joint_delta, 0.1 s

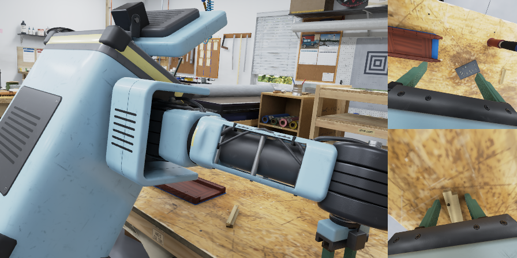R joints 115 86 -103 113 -98 74 -45, 398 -470 16, 0 0 -100, 95 -30 0, 56. L joints 8 123 35 109 121 -87 35, 439 369 286, 0 1 -100, 0 100 1, 110. Torso joints 355. Base. Camera -303 -718 447, 67 71 -19, 73 -68 6

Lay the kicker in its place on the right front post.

R499500499500499499500460
